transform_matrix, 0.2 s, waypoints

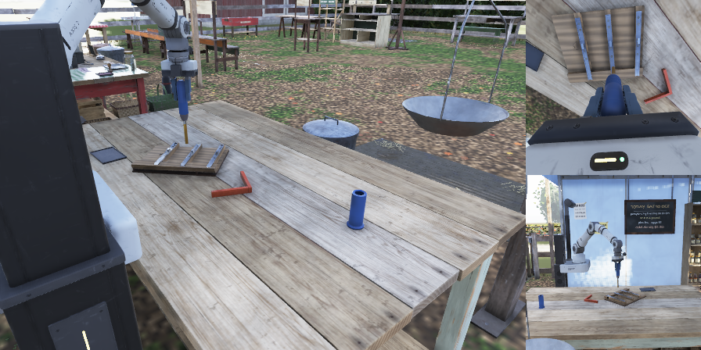R 478 -516 270, 0 0 -100, -70 -72 0, 32. Base. Camera -689 24 578, 72 -54 -44, -61 -80 0
matrix: 0.717 -0.697 0.001 0.478 -0.697 -0.717 0.003 -0.516 -0.001 -0.003 -1.000 0.270; gripper: 0.032
base: 0.000 0.000 0.000

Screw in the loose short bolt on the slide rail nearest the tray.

matrix: 0.717 -0.697 -0.002 0.584 -0.697 -0.717 0.002 -0.484 -0.003 0.000 -1.000 0.242; gripper: 0.000
